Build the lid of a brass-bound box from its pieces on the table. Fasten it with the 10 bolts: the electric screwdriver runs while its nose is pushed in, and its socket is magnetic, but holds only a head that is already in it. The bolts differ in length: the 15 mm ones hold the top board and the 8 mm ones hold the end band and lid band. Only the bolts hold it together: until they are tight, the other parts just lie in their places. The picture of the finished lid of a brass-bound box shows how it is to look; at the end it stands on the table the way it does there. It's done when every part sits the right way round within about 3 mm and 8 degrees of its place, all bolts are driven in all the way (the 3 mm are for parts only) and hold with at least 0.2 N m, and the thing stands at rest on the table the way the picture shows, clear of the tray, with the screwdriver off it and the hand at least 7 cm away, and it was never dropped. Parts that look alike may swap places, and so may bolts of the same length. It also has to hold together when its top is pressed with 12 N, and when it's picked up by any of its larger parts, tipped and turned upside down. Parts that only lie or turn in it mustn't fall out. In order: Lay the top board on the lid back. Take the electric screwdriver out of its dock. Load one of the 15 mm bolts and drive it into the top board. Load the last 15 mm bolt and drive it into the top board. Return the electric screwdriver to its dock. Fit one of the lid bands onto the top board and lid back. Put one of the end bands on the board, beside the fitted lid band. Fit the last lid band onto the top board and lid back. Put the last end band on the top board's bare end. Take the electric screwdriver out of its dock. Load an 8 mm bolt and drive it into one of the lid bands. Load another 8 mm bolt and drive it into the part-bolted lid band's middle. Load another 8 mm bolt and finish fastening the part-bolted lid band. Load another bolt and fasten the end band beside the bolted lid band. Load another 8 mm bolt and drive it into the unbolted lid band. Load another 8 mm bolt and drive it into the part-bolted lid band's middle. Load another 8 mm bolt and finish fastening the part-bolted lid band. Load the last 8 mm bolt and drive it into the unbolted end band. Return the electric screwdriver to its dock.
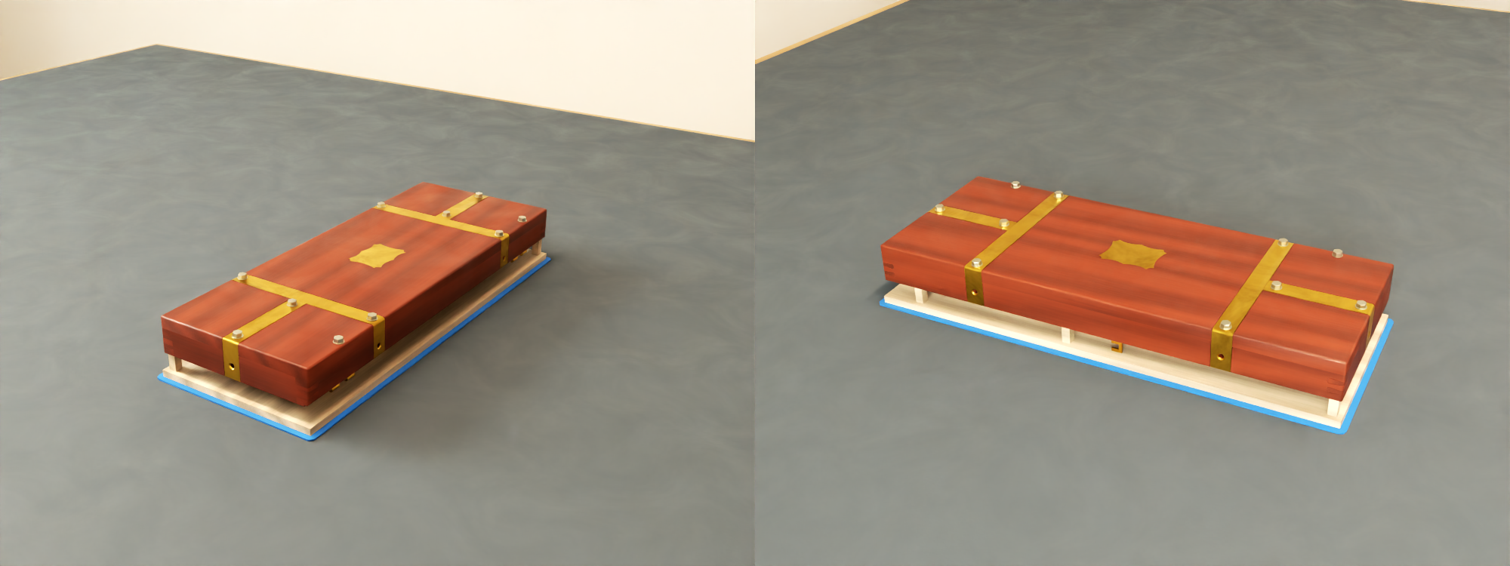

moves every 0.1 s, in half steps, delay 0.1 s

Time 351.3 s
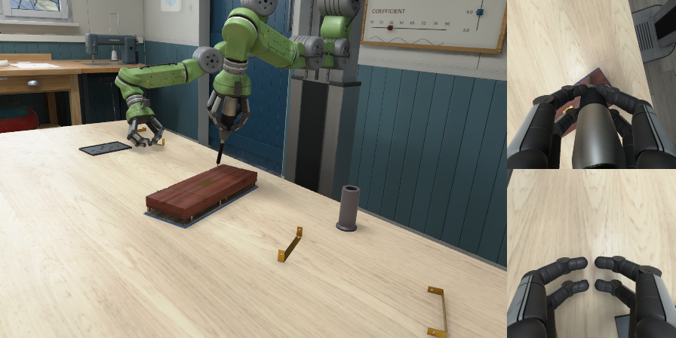C519 R417595595538580454424500435008t518488630i518512631m482512631r482488631e461527657 L487558521487597520592504538010t520514644i518487643m482489644r482515644e542512568

L479490530480500483500
L479490530480500483500
L481494528482500484500
L486496522486500488500
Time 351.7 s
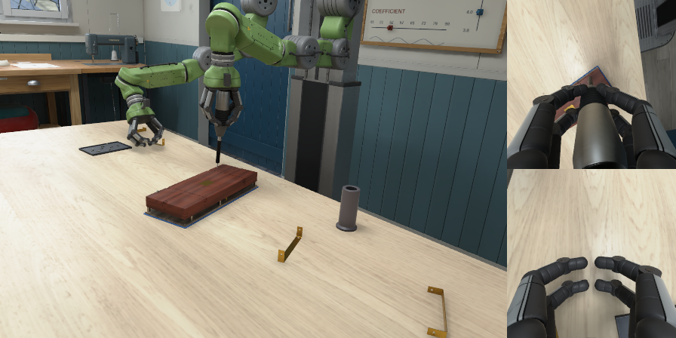C519 R416595596538580454424499435008t518488630i518512631m482512631r482488631e461527657 L483557526499600506592498538010t520514644i518487643m482489644r482515644e538512573

hold
L500496503498500499500
Lt498486493
hold
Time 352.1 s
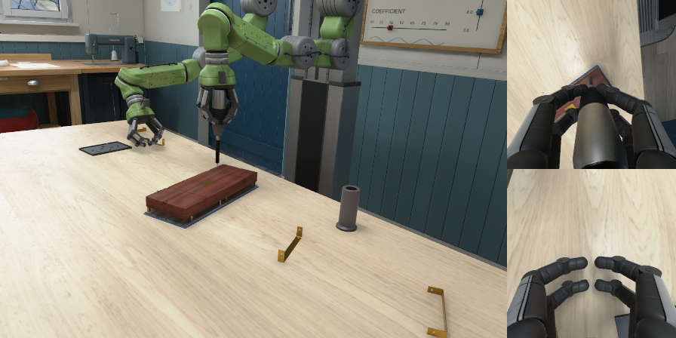C519 R416595595538580454424499435008t518488630i518512631m482512631r482488631e461527657 L481557528503600501592496538010t520514644i518487643m482489644r482515644e536513576

hold
hold
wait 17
L503498503
L503502503
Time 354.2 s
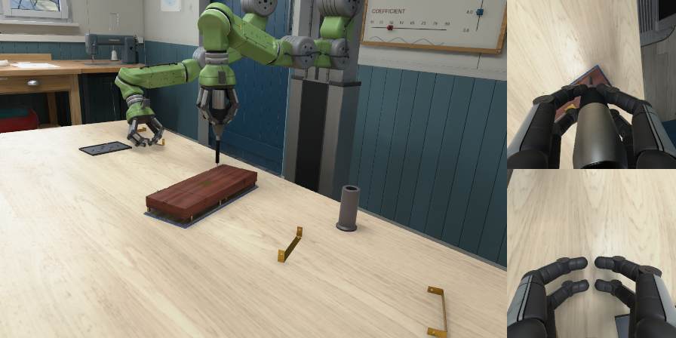C519 R417595595538580454424499435008t518488630i518512631m482512631r482488631e461527657 L481557528503600501592496538010t520514644i518487643m482489644r482515644e536513576

L502506501
L502508501
L502508501
L503508503
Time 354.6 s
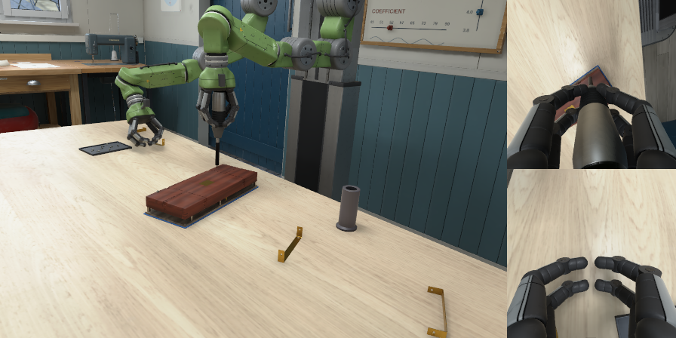C519 R417595595538580454424499435008t518488630i518512631m482512631r482488631e461527657 L481559528503600501592497538010t520514644i518487643m482489644r482515644e536514576

L503508503
hold
L503506500
L504506501
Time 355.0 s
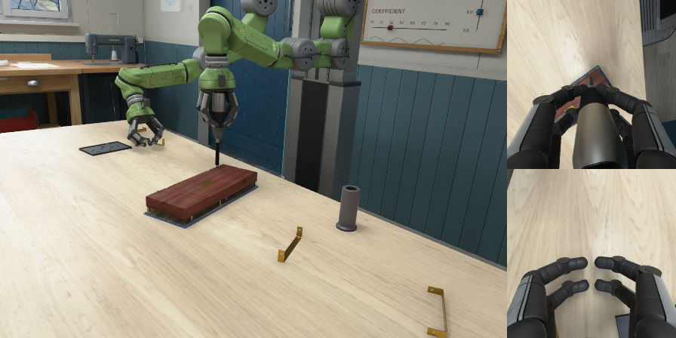C519 R417595596538580454424499435008t518488630i518512631m482512631r482488631e460527657 L481560528503600501592497538010t520514644i518487643m482490643r482515644e536514576

L505508504
hold
hold
hold
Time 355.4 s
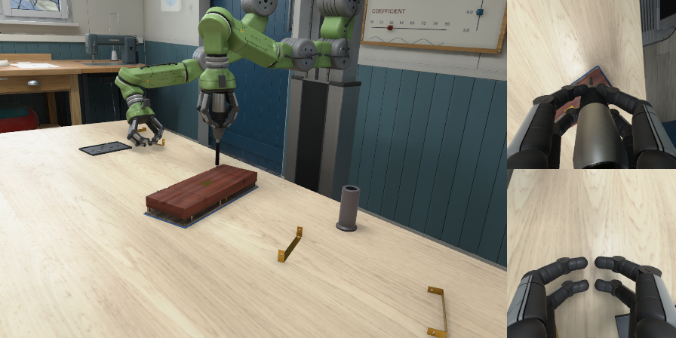C519 R417595596538580454424499435008t518488630i518512631m482512631r482488631e460527657 L481560528503600501592497538010t520514644i518487643m482490643r482515644e536514576

L502508501
hold
hold
L504508501
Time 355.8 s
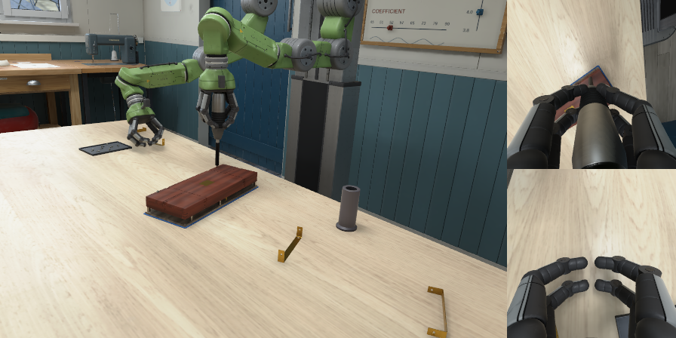C519 R417595596538580454424499435008t518488630i518512631m482512631r482488631e460527657 L481560528503600501592497538010t520514644i518487643m482490643r482515644e536514576

hold
hold
L505508504
hold
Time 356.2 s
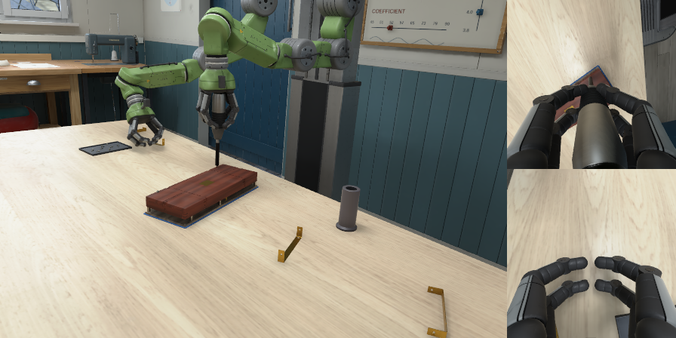C519 R417595596538580454424499435008t518488630i518512631m482512631r482488631e460527657 L481560528503600501592497538010t520514644i518487643m482490643r482515644e536514576

L503508503
hold
hold
hold
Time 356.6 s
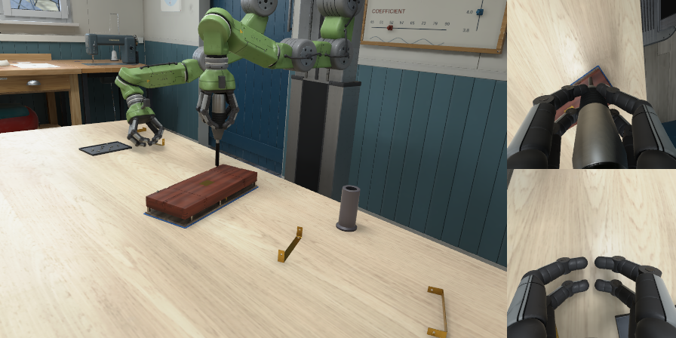C519 R417595596538580454424499435008t518488630i518512631m482512631r482488631e460527657 L481560528503600501592497538010t520514644i518487643m482490643r482515644e536515576

hold
hold
L503508503
hold
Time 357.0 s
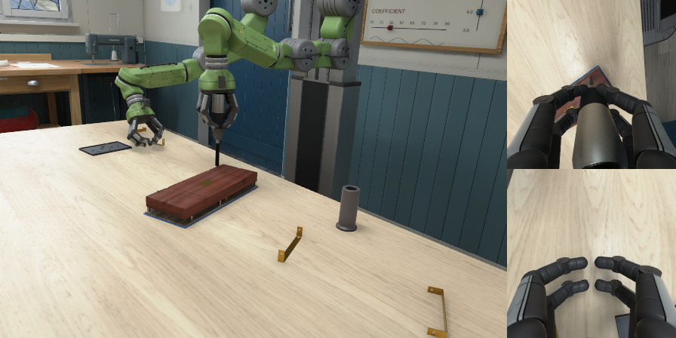C519 R417595596538580454424499435008t518488630i518512631m482512631r482488631e460527657 L481560528503600501592497538010t520514644i518487643m482490643r482515644e536515576

hold
hold
hold
hold
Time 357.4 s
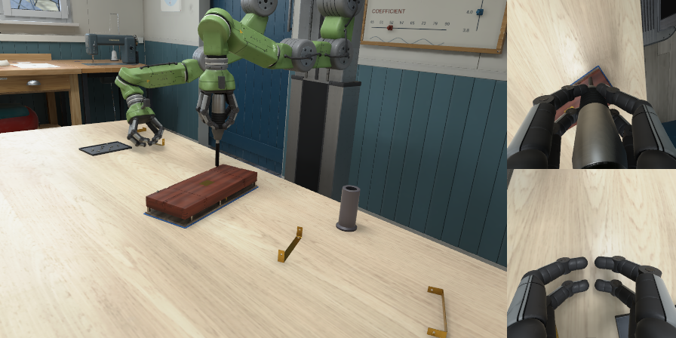C519 R417595596538580454424499435008t518488630i518512631m482512631r482488631e460527657 L481561528503600501592497538010t520514644i518487643m482490643r482515644e536515576

L504508501
hold
hold
hold
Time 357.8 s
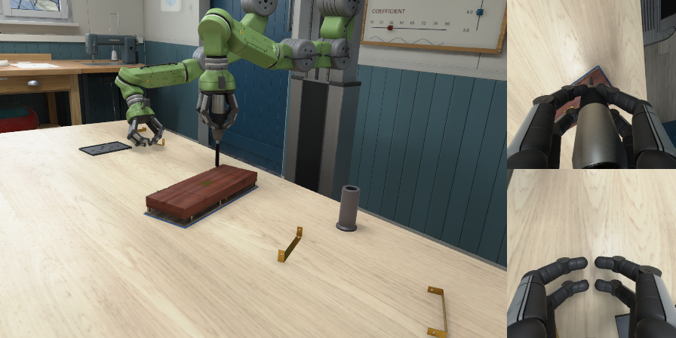C519 R417595596538580454424499435008t518488630i518512631m482512631r482488631e460527657 L481561528503600501592497538010t520514644i518487643m482490643r482515644e536515576

L503508503
hold
hold
hold
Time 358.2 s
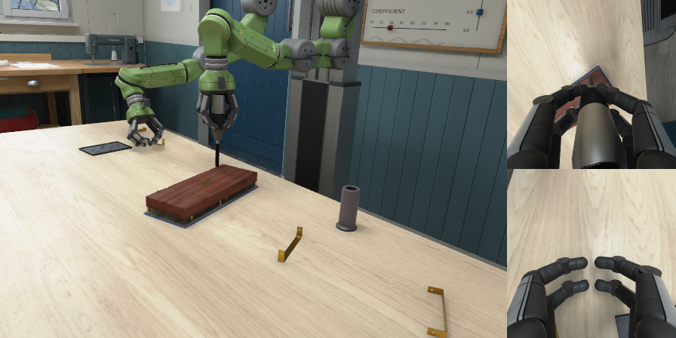C519 R417595596538580454424499435008t518488630i518512631m482512631r482488631e460527657 L481561528503600501592497538010t520514644i518487643m482490643r482515644e536515576

hold
hold
hold
L504508501500500500500
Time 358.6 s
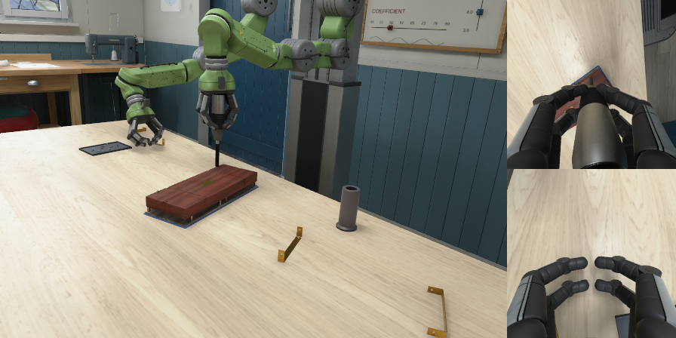C519 R417595596538580454424499435008t518488630i518512631m482512631r482488631e460527657 L481561528503600501592497538010t520514644i518487643m482490643r482515644e536515576

L504508501500500503500
hold
L505506504
L503506503499500502500
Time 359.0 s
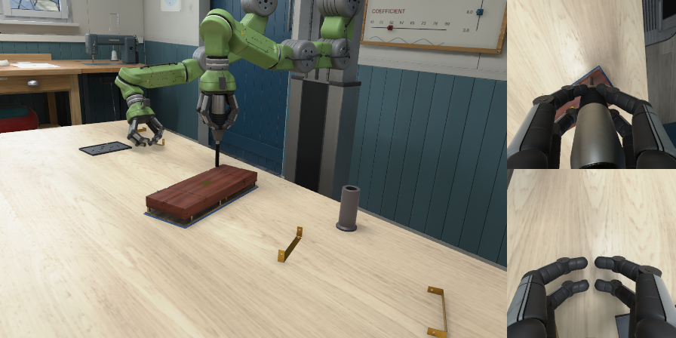C519 R417595596538580454424499435008t518488630i518512631m482512631r482488631e460527657 L481561528502600501592498538010t520514644i518487643m482490643r482515644e537515576

L503508503
hold
L503508503
hold
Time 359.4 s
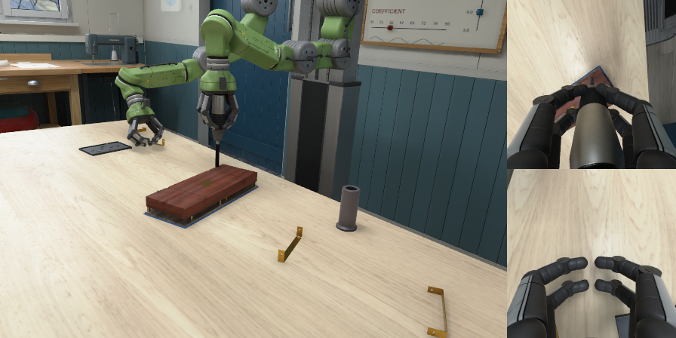C519 R417595596538580454424499435008t518488630i518512631m482512631r482488631e460527657 L481561528501600500592499538010t520514644i518487643m482490643r482514644e537516577

hold
L503508503
hold
hold
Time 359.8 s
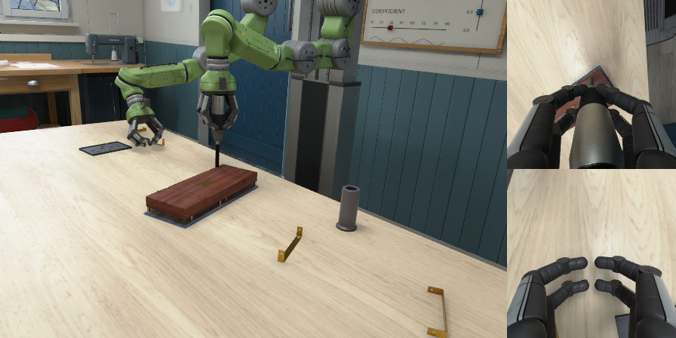C519 R417595596538580454424499435008t518488630i518512631m482512631r482488631e460527657 L481561528501600500592499538010t520514644i518487643m482490643r482514644e537516577

L504508501
hold
L503508503
hold
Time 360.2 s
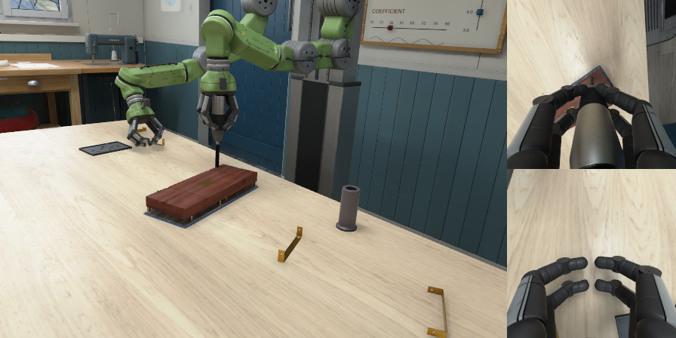C519 R417595596538580454424499435008t518488630i518512631m482512631r482488631e460527657 L481561528501600500592499539010t521514644i518487643m482490643r482515644e537516577

hold
hold
hold
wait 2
Le512376510
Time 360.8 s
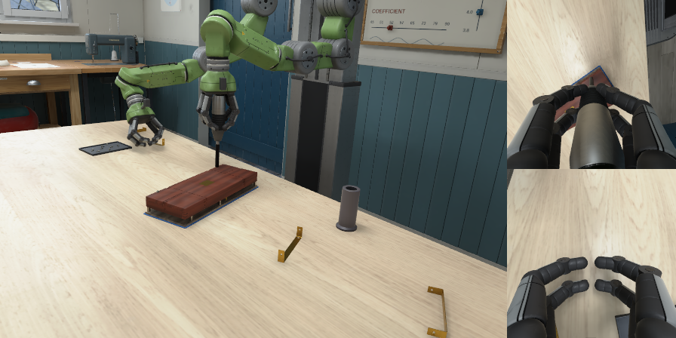C519 R417595596538580454424499435008t518488630i518512631m482512631r482488631e460527657 L481561528501600500592499538010t521514644i518487643m482490643r482515644e537516577

hold
L507508501499502502500
L507500504e505488504
L505492504
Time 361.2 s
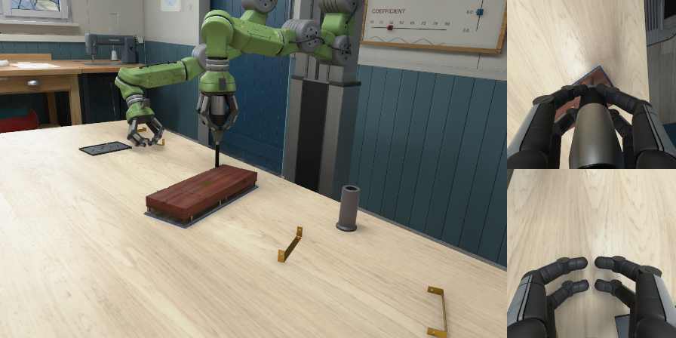C519 R417595596538580454424500435008t518488630i518512631m482512631r482488631e460525657 L481561528501600500592499539010t521513644i518487643m482490643r482515644e539500578

L503488503
L502486501e497506497
Re497494497 L500484503
L502488504
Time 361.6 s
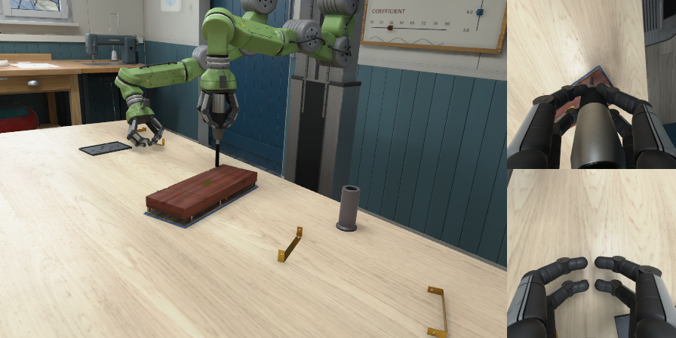C519 R416595595538580454424499435008t518488630i518512631m482512631r482488631e460526657 L481560528501600500592499538010t521514644i518487643m482490643r482515644e539501578

hold
hold
hold
hold
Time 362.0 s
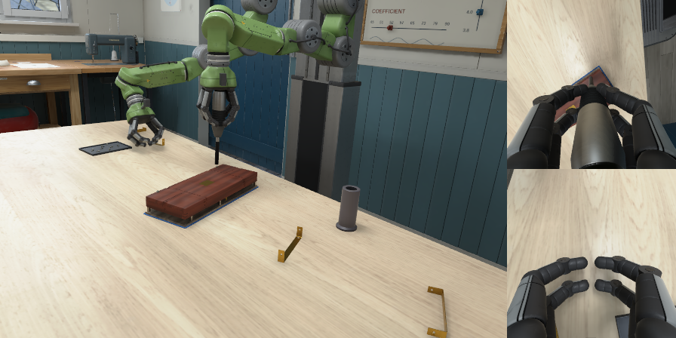C519 R417595596538580454424499435008t518488630i518512631m482512631r482488631e460525657 L481559528501600500592499538010t521514644i518487643m482490643r482515644e539501578

hold
hold
hold
hold
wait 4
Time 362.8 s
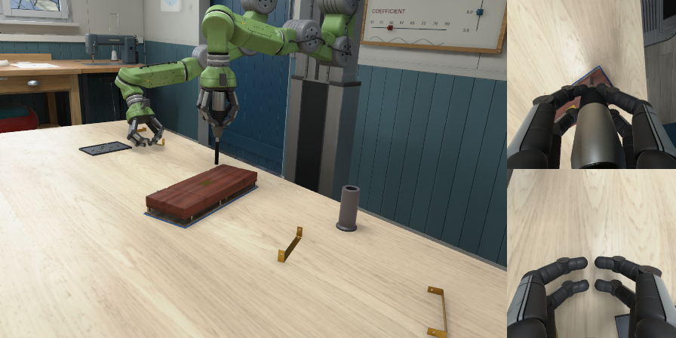C519 R417595595538580454424499435008t518488630i518512631m482512631r482488631e460525657 L481559528501600500592499538010t521514644i518487643m482490643r482515644e539501578

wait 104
L503492500e495508496
L503484500
L504466498e495502493
Re495492496 L505446494e492496491
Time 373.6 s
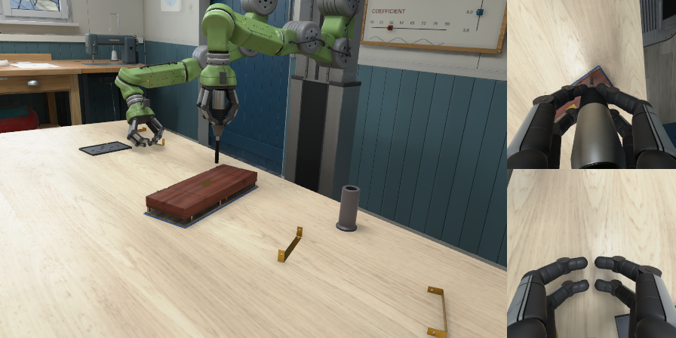C519 R416595595538580454424499435008t518488630i518512631m482512631r482488631e460526657 L481557528501600500592499538010t521514644i518487643m482490643r482515644e539502578

L509430487e489488482
L515418476500502500500e488478477
L526420464501504498500
L532420451e492460464
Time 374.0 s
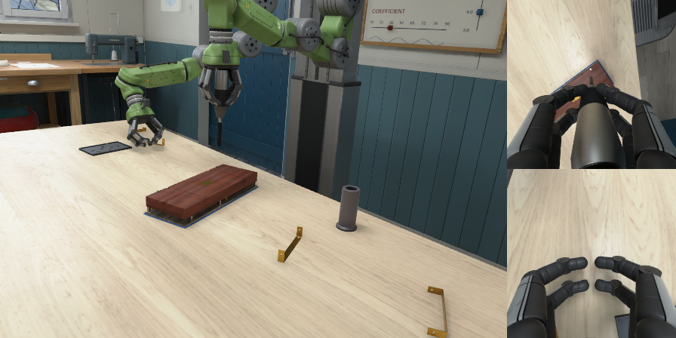C519 R416595595538580454424499435008t518488630i518512631m482512631r482488631e460525657 L484542524500600500593500537010t521514644i518487643m482490643r482515644e538500575

L543430442500504500500
L552444437500506500500
L560458433500506497500
L564472429500506497500
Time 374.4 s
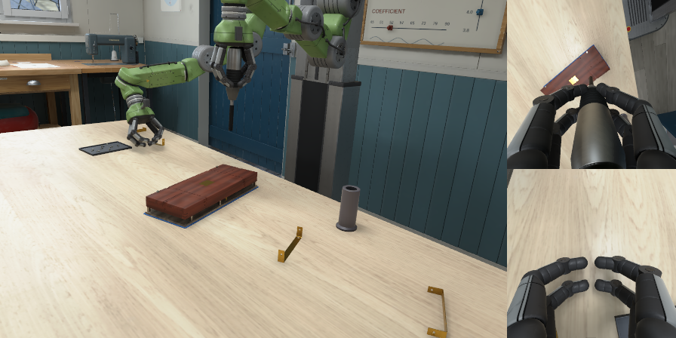C519 R416595595538580454424499435008t518488630i518512631m482512631r482488631e460526657 L493529511501600501594499534010t521514644i518487643m482490643r482514644e539491568

L569484430500506500500
L572492430500506500500
L575496432498506499500
L578496435
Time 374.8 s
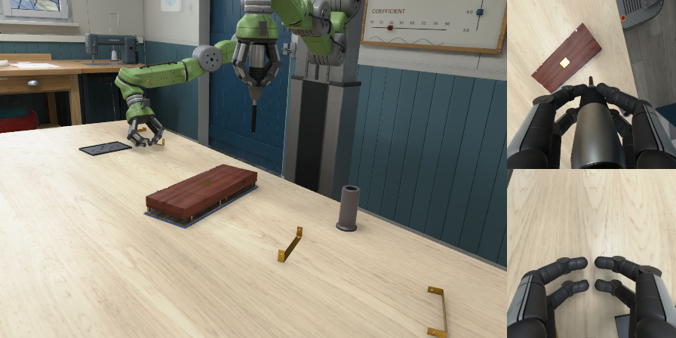C519 R417595595538580454424499435008t518488630i518512631m482512631r482488631e460526657 L508527495502600501596498529010t521514644i518487643m482490643r482514644e542488559

L579496439497504500500
L582498439497506500500
L584498443498506499500
L584496451498506499500
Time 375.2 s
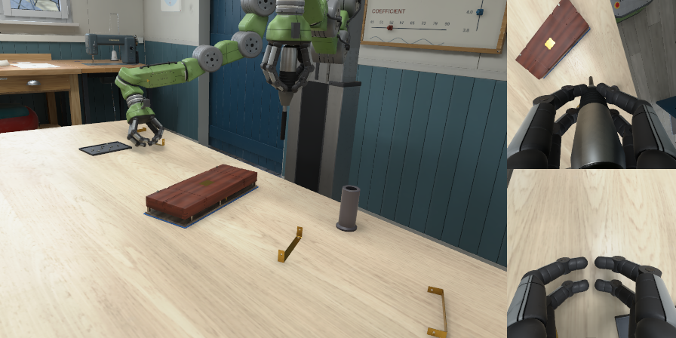C519 R417595595538580454424499435008t518488630i518512631m482512631r482488631e460526657 L525527480502600501597498526010t521514644i518487643m482490643r482514644e548488550

L586502458498506499500e533502471
L587512461498506499500
L584522464e535514478
L582530470497504500500
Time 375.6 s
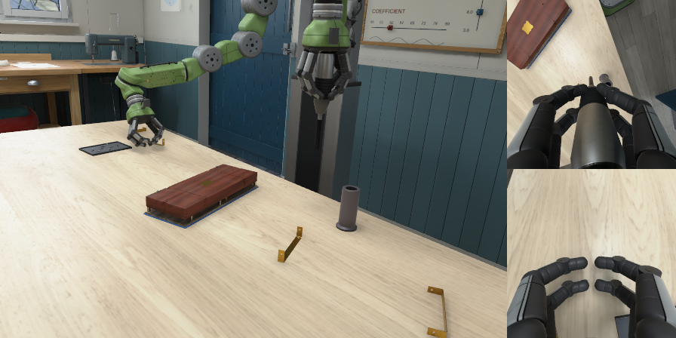C519 R417595595538580454424499435008t518488630i518512631m482512631r482488631e460526657 L543529470502600501598497521010t521514644i518487643m482490643r482514644e556489543

L573542476498504499500
L562550480498504499500
L543548487
L525540493497502497500
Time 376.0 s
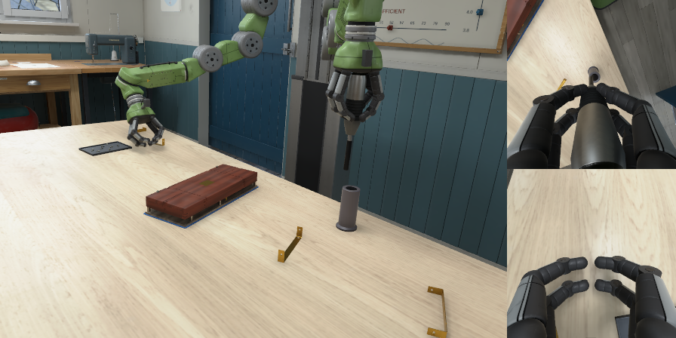C519 R417595595538580454424499435008t518488630i518512631m482512631r482488631e460526657 L559539464502600501598497519010t521514644i518487643m482490643r482514644e563495539

L510526498
L503514503
hold
L500498503
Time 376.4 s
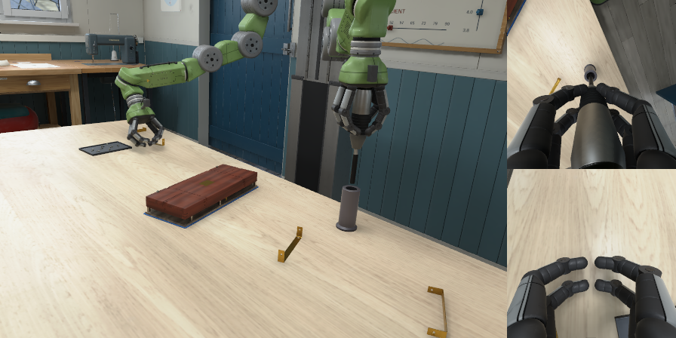C519 R417595595538580454424499435008t518488630i518512631m482512631r482488631e460526657 L561545463504600500598497518010t521514644i518487643m482490643r482514644e565500538

L500496503499500502500
hold
hold
hold
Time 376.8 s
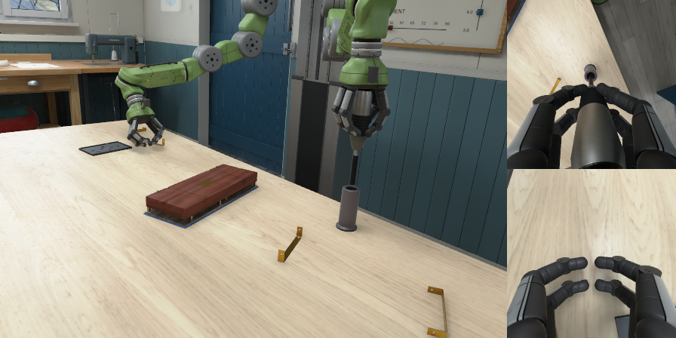C519 R417595595538580454424499435008t518488630i518512631m482512631r482488631e460526657 L561545463503600500598497518010t521514644i518487643m482490643r482514644e565500538

L499494504
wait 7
L502496504
L503498505
L503506505
L503518505
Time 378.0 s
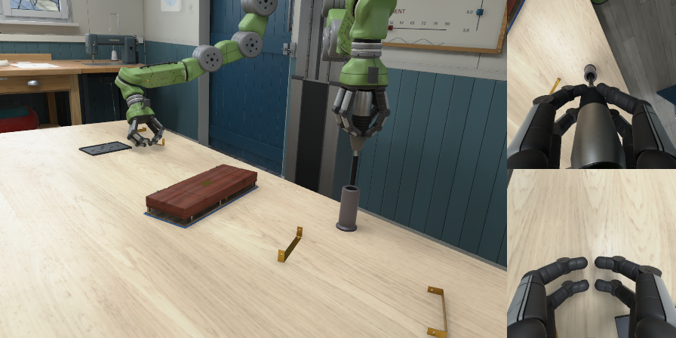C519 R417595595538580454424499435008t518488630i518512631m482512631r482488631e460526657 L561546463503600500598497518010t521514644i518487643m482490643r482514644e565501538

L502528507
L499538507
L499542504
L500542503
